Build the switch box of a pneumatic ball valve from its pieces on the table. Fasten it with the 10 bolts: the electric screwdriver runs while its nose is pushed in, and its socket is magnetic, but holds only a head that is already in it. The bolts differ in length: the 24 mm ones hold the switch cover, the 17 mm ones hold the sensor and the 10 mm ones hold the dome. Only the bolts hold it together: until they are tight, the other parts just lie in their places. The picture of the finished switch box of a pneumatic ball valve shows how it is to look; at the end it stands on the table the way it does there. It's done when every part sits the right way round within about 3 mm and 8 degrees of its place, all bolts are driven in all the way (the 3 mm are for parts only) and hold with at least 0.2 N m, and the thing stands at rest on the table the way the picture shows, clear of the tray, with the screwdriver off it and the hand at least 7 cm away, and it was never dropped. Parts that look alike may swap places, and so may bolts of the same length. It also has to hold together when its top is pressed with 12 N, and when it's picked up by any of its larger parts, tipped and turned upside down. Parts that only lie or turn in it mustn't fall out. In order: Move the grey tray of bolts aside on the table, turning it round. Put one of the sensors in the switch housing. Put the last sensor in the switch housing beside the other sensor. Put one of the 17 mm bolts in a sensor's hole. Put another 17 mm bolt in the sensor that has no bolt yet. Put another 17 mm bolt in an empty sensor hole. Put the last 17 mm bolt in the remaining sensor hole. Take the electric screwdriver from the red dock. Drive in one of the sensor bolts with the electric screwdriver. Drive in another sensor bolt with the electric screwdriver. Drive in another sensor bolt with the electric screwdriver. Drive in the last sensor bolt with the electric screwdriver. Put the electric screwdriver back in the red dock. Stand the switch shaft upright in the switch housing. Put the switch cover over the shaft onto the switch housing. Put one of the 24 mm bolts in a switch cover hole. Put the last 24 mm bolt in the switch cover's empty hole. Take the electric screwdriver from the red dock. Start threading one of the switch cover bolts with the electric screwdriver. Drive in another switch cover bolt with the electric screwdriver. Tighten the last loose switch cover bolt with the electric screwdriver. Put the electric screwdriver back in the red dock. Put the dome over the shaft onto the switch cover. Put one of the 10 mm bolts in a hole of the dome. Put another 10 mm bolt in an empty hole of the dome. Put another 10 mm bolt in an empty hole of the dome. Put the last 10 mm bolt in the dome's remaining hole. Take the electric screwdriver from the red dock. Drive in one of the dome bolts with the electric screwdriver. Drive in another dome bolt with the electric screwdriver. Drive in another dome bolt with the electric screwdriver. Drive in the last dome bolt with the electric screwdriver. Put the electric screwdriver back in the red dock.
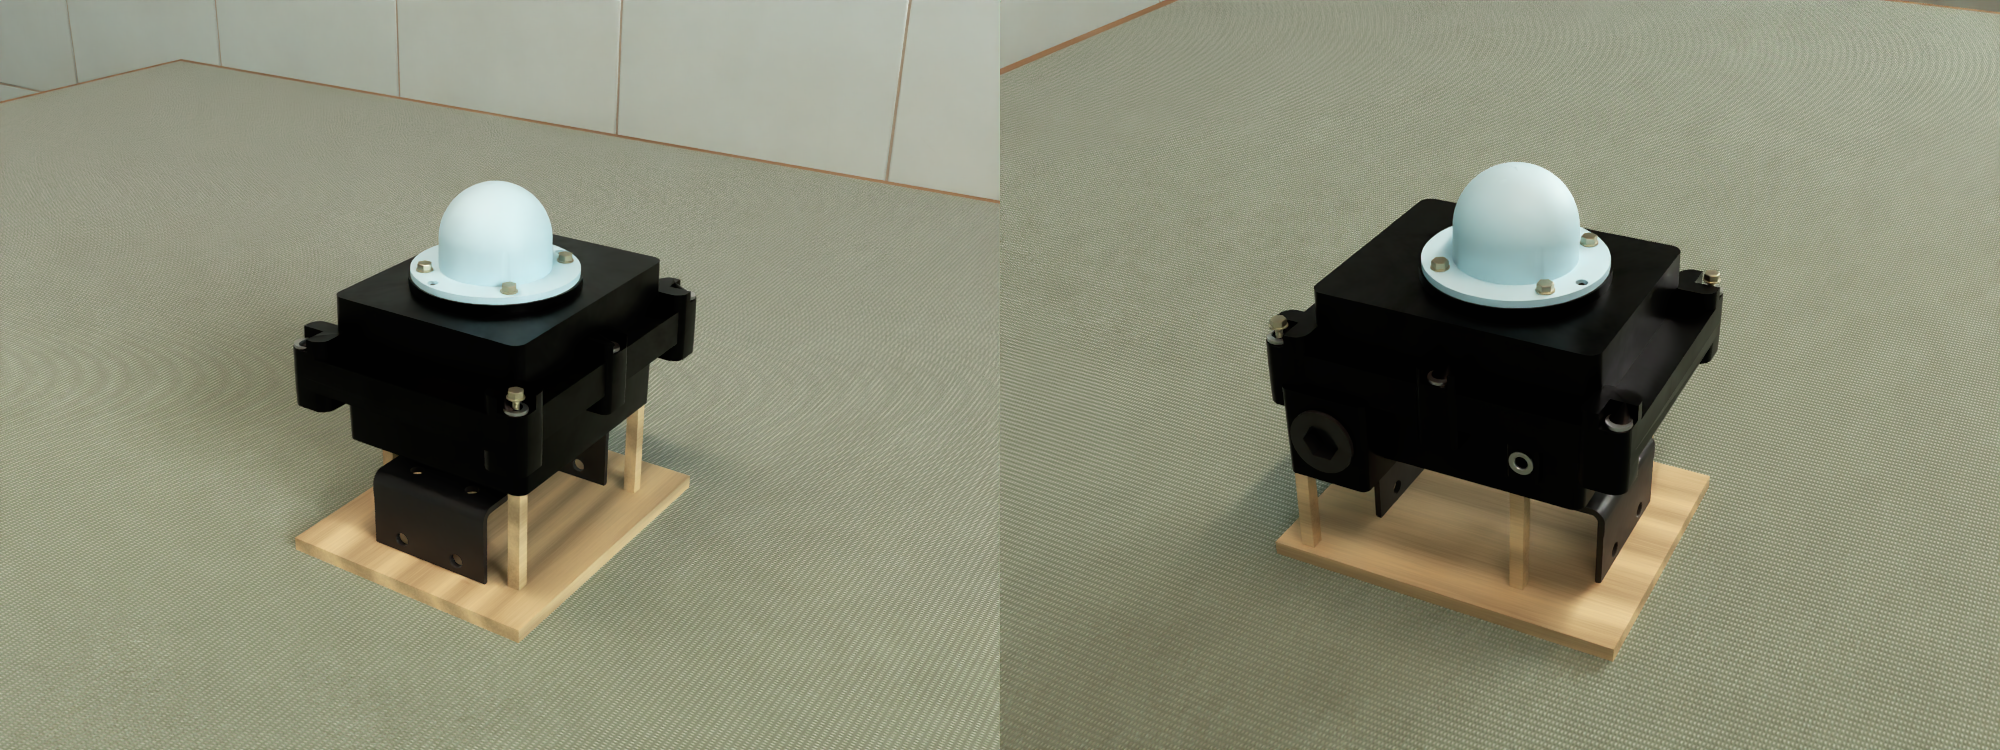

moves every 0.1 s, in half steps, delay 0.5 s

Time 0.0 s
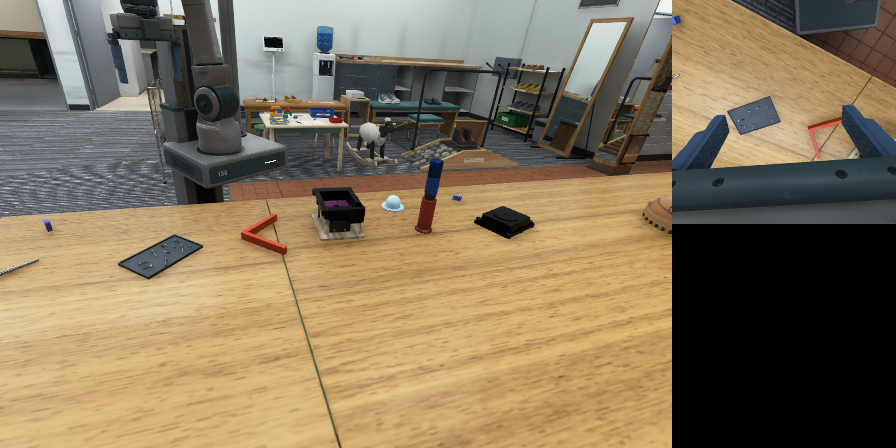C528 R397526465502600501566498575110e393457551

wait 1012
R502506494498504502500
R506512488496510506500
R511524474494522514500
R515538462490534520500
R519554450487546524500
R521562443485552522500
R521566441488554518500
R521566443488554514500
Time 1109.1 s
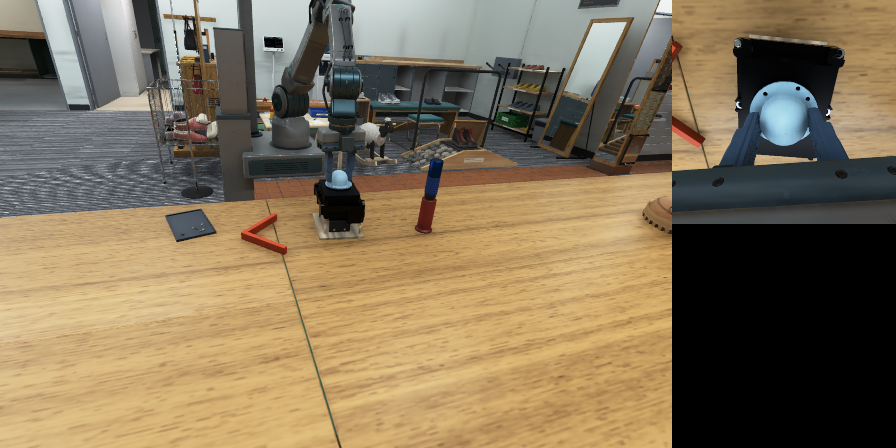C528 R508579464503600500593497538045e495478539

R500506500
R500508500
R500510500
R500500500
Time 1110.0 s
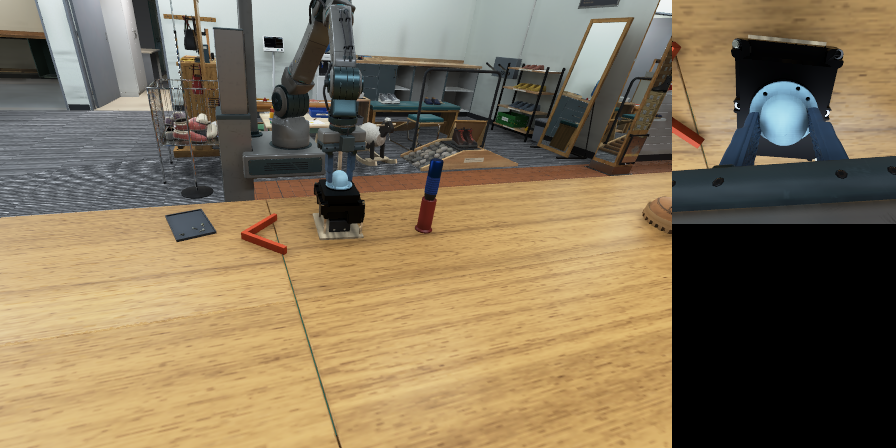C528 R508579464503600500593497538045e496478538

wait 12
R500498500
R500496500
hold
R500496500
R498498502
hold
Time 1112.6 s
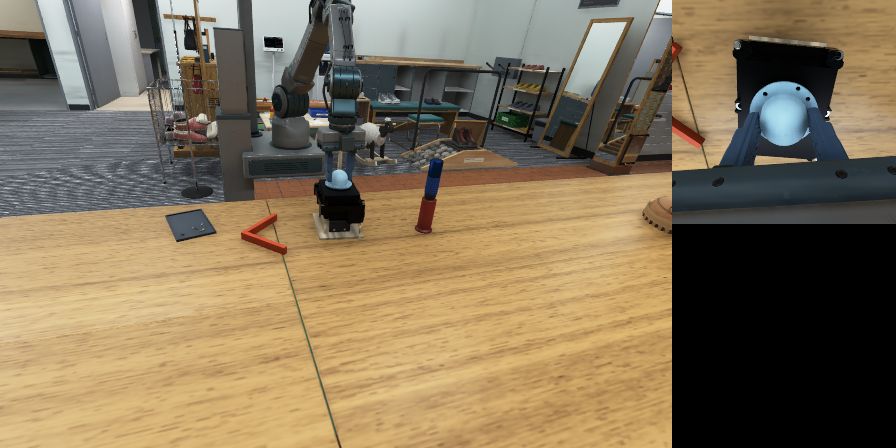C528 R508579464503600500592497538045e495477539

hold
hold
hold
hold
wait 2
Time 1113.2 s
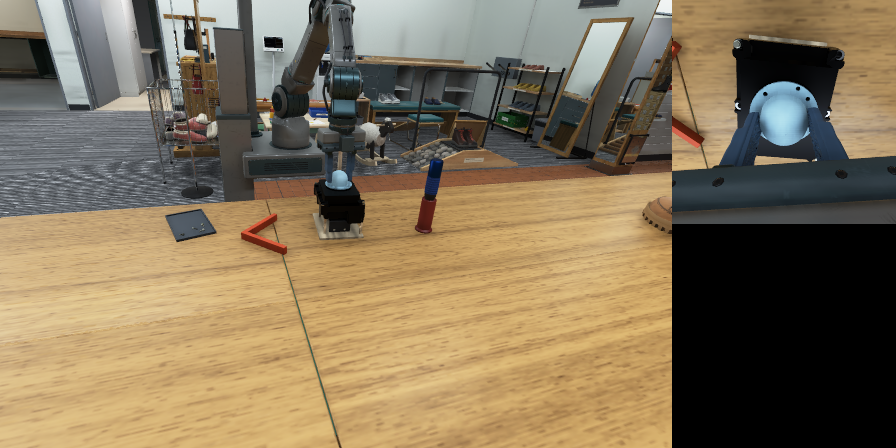C528 R508579464503600500592497538045e495477539

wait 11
R498500502
R498498502
hold
R500496500
hold
R500500498
hold
R500502498
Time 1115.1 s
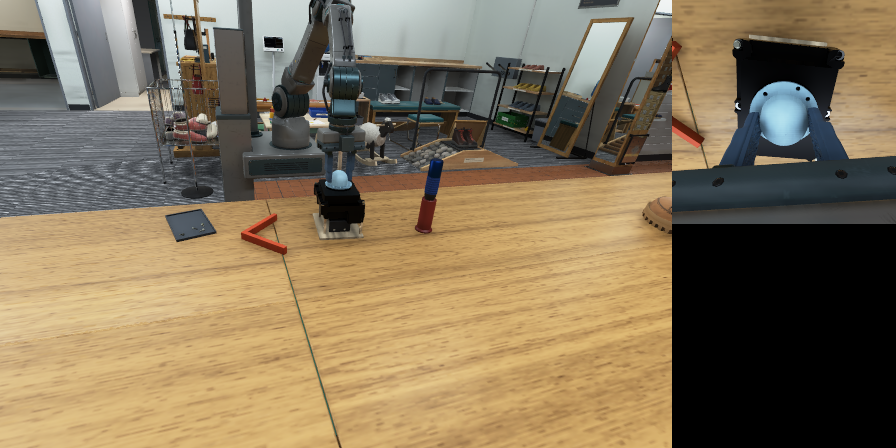C528 R507579464503600500592497538045e495477539

R500504500
hold
R498506500
R500506500
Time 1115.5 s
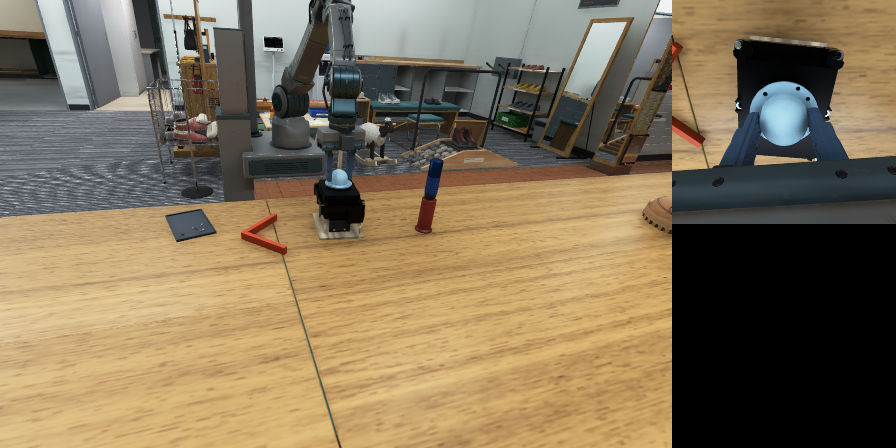C528 R507579464503600500592497538045e495477539

R500508500
R498510500
R500500500
hold
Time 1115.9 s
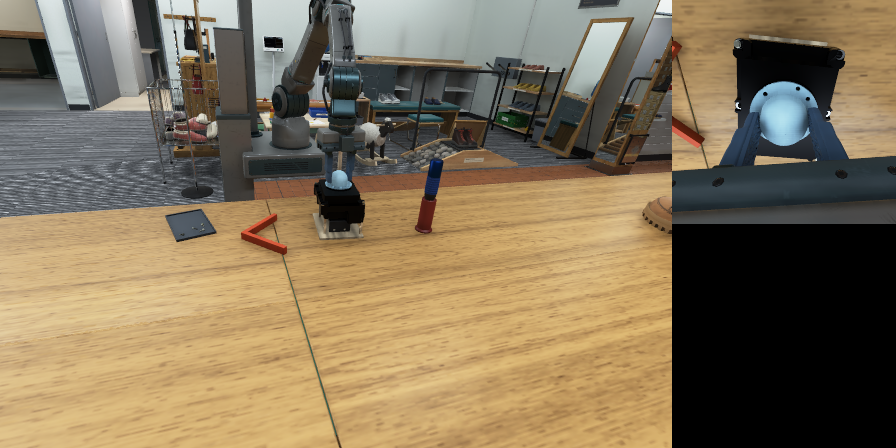C528 R507579464503600500592497538045e495477539

hold
hold
hold
hold
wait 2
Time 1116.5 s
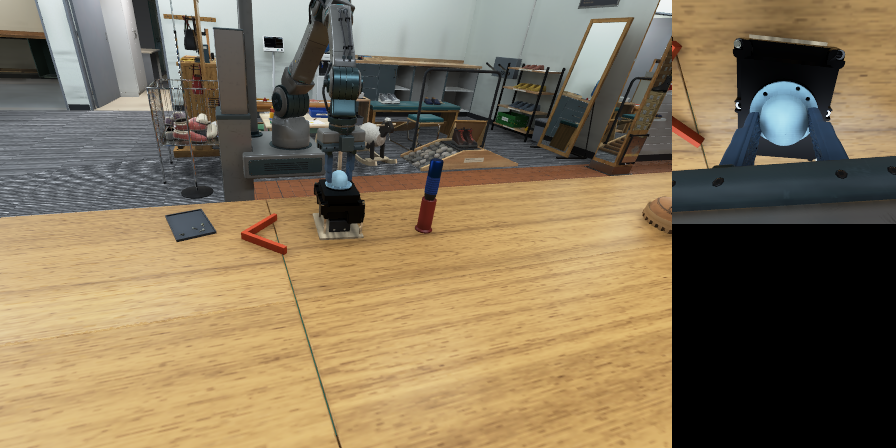C528 R507579464503600500592497538045e495478539

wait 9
R498500500
hold
R498498500
hold
R500498500
R504498498
R504500498
R502502500
R500504502
R500504502
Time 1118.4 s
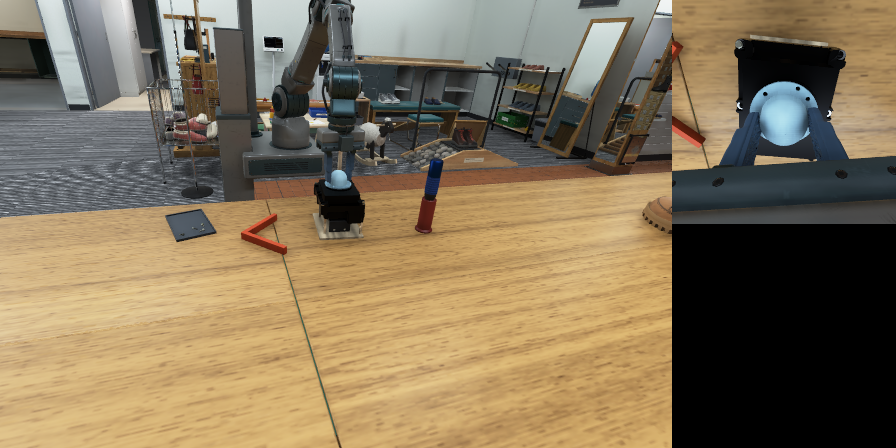C528 R507579464503600500592497538045e495477539

R498506500
R498508498
R498510498
R500500500
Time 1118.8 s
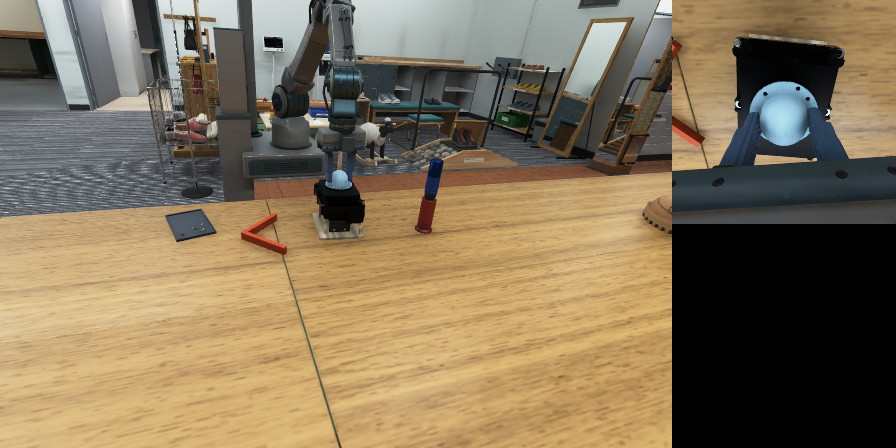C528 R508579464503600500592497538045e495478539

hold
hold
hold
hold
hold
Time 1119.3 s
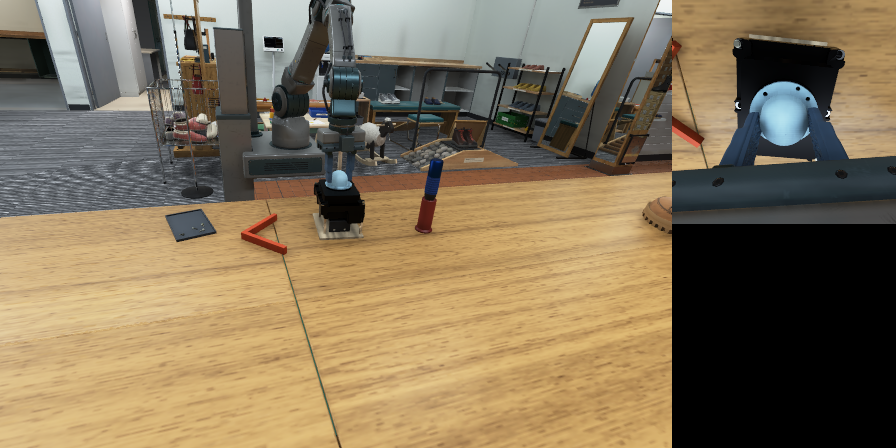C528 R507579464503600500592497539045e495478538

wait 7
R500500498500500500514
R500500498500500500513
hold
hold
hold
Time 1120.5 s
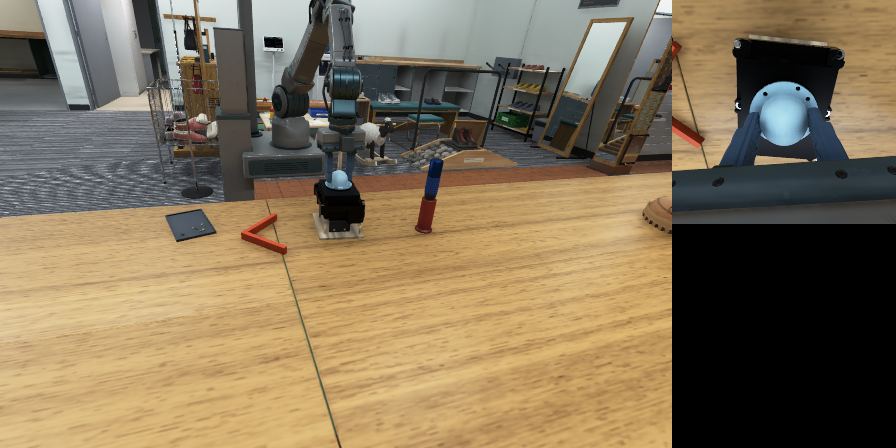C528 R507579464503600500592497538045e495478539

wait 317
R500498500
R500492500
R500482500
R500470500
R496460500500500502500
R488456498502496506500
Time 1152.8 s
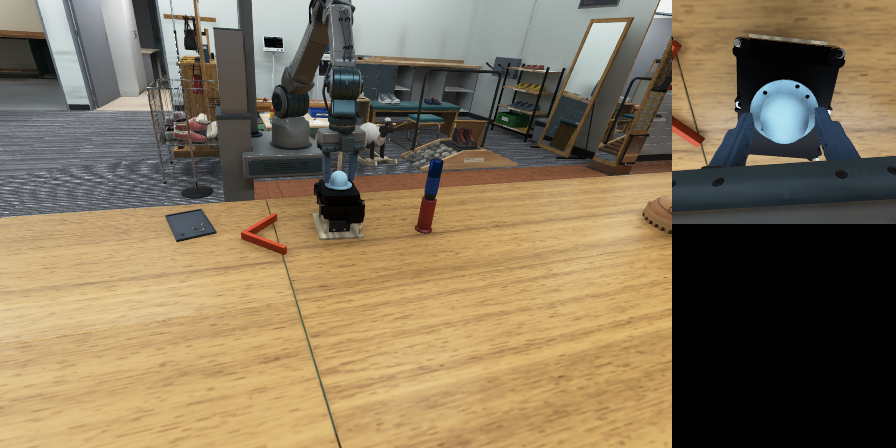C528 R507579464503600500592497538058e495478538

R472460493504492510500
R452472487504486516500
R432486482506482520500
R418498480507478526500
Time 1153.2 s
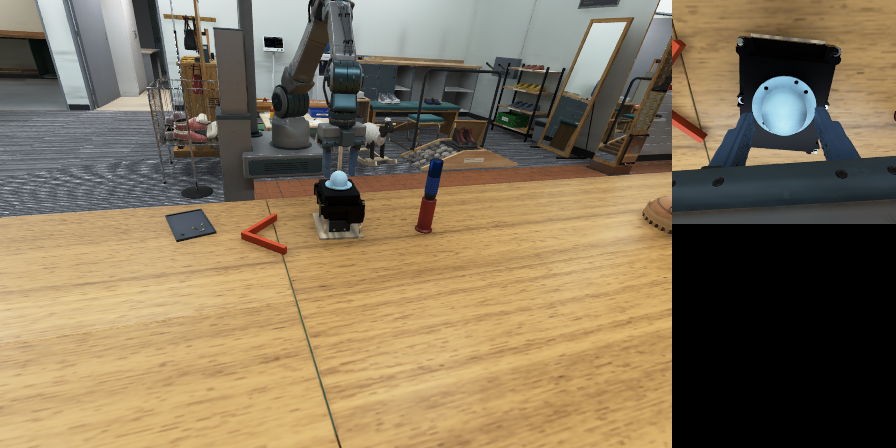C528 R507574464503600500592498538058e494476540

R413508476511476528500
R411514474511476528500
R409518474513476528495
R409520474513474528500
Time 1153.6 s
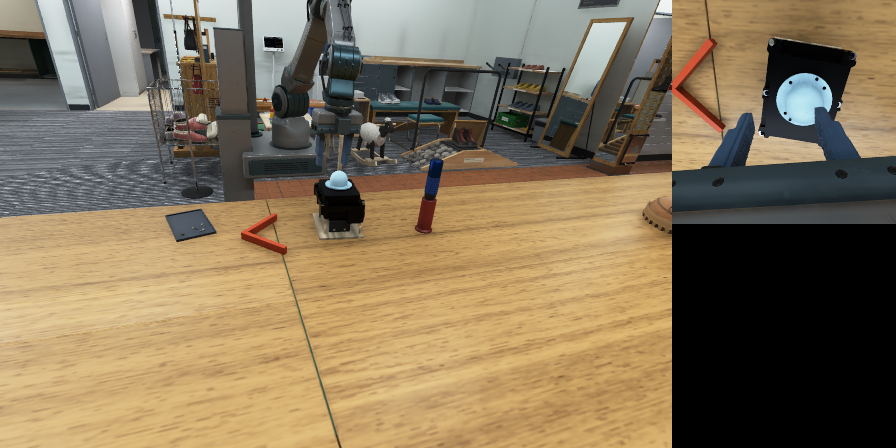C528 R499567462492600502588506546058e494476540

R413522474515474526492
R413524474517476524492
R413526474517476524492
R411528474517476526492
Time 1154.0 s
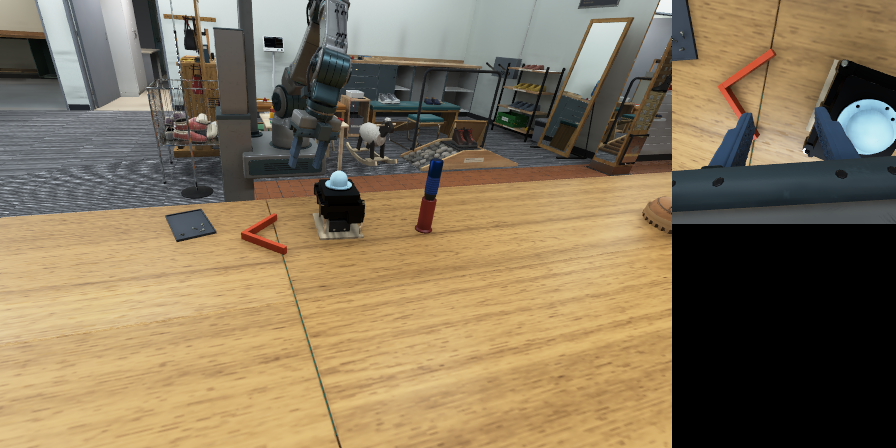C528 R478570456470595508575519563053e494481533

R411530476519476524492
R413534476521478523492
R415536476521478523492
R419540478522478521492
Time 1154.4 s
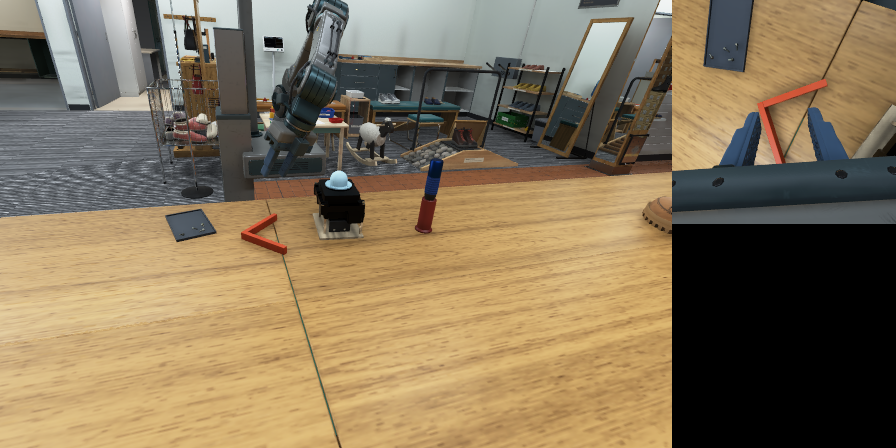C528 R460576450452587512559522578037e494489524

R421542478522480521492
R421548478522480519492
R425554476522480517500
R428562480520482516500
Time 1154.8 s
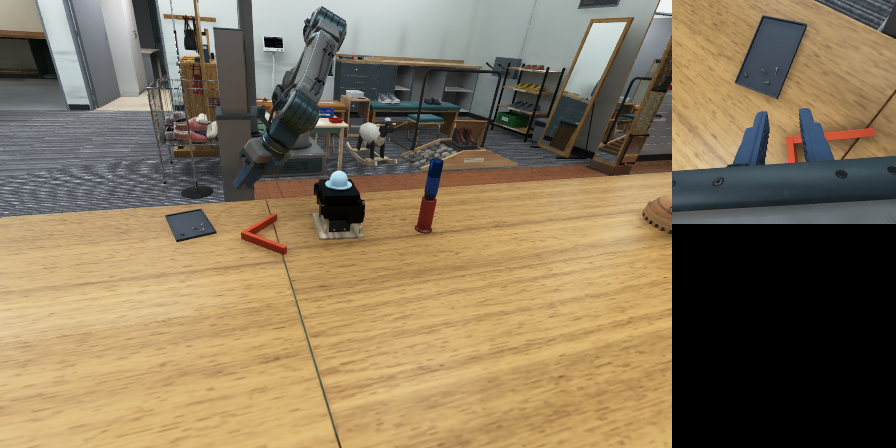C528 R442583445437576516542517589021e493498515

R434566482518486514500
R448564485516488512500
R460554489514490510500
R472538493508492506500
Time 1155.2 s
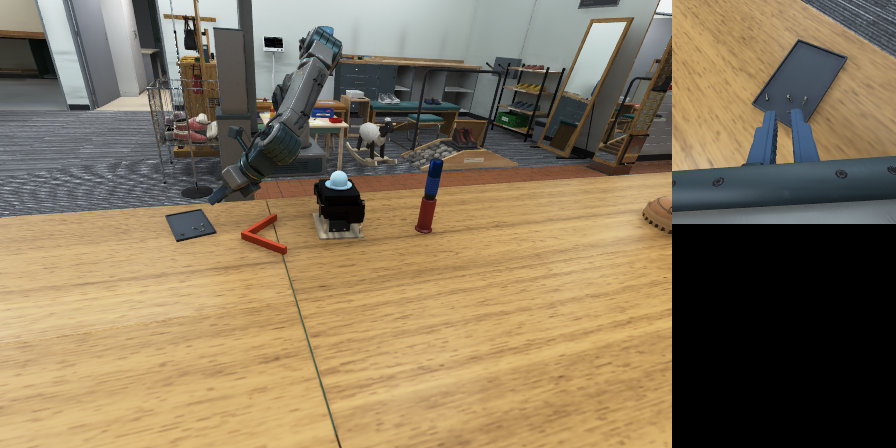C528 R428591441427566517530508595013e489511506

R482522496504496504500
hold
hold
hold
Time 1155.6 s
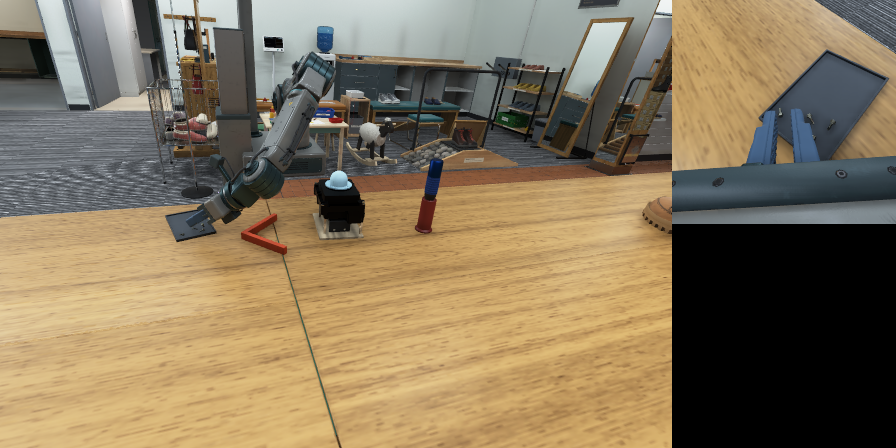C528 R417605438419556518520498598013e486525499

hold
hold
hold
hold
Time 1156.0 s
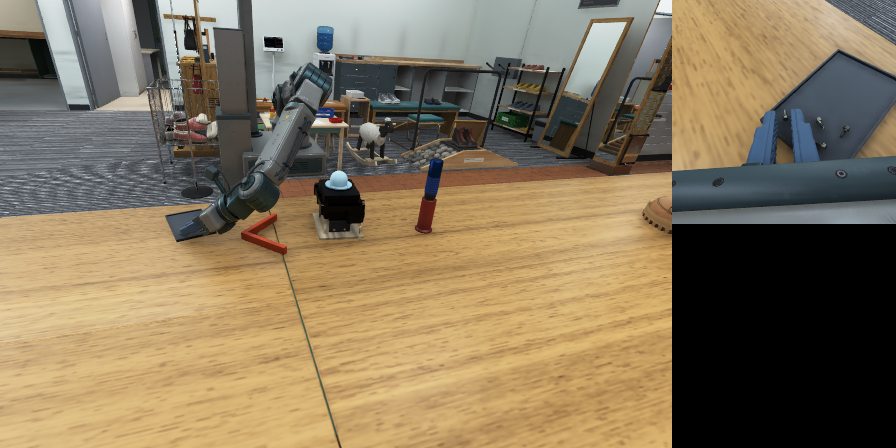C528 R415607438418555518519497598013e485528498

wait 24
R498502502
R496504502
R492506502
R492504500
R492504502500498500500
R492504502
R492506504
R492506502
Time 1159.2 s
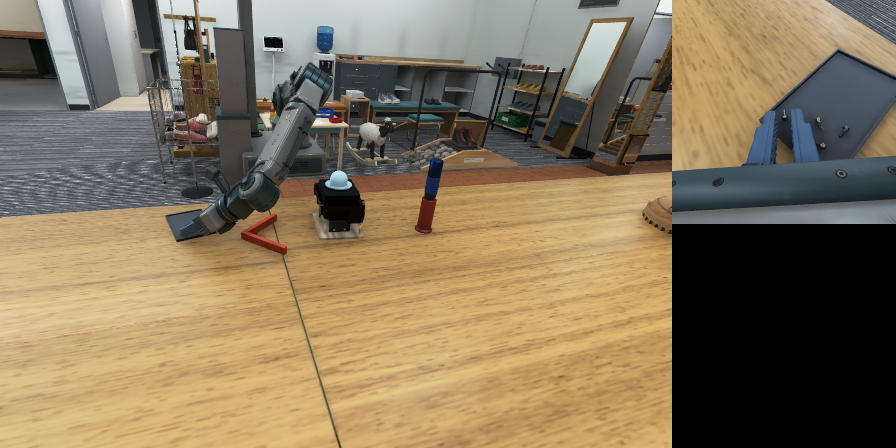C528 R414607438418555518519497598013e485529498

R494506502
R496504502
R498504502
R498504500
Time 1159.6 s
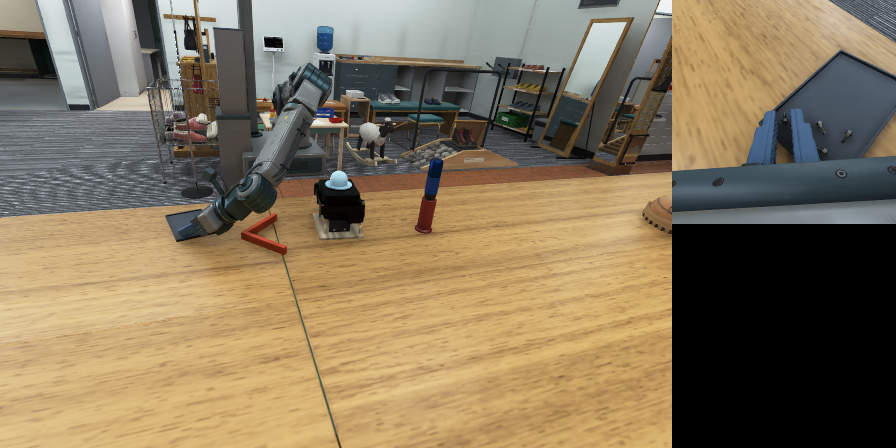C528 R413608438418555517519497598013e485529497

R498506500
R500500500
hold
hold
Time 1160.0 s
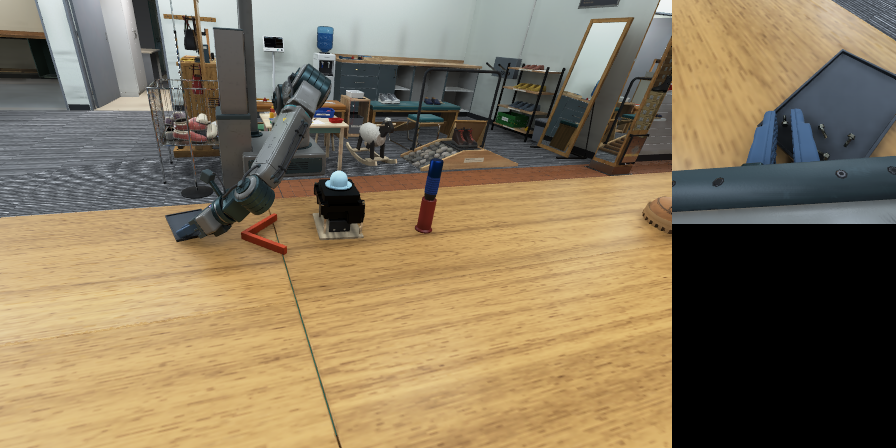C528 R412609438418555517519497598013e484529497

hold
hold
hold
hold
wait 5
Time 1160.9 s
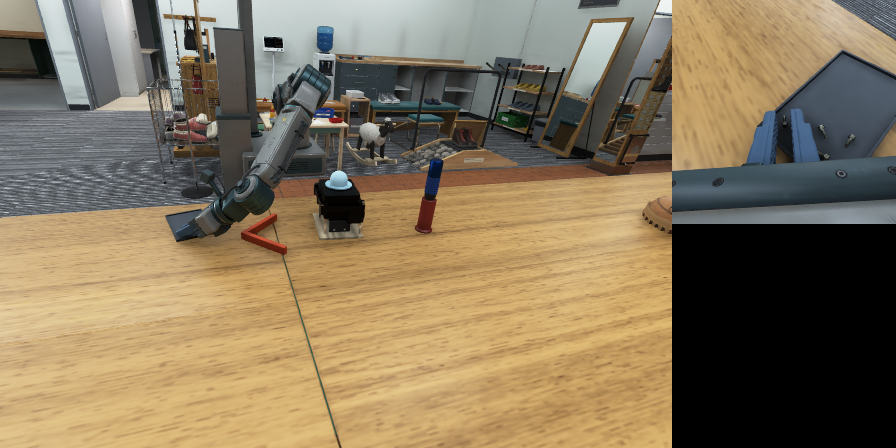C528 R412609438418555517519497598013e484529497

hold
hold
R498500502
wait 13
R498500500
hold
hold
hold
hold
hold
hold
hold
hold
hold
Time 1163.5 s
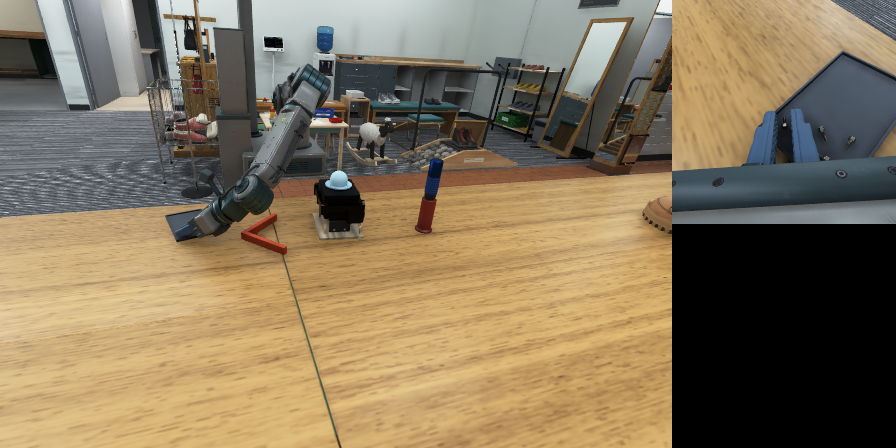C528 R411609438418555517519497598013e484529497

hold
hold
R500500500500500500495
hold
R500500500500500500495
R500500500500500500497
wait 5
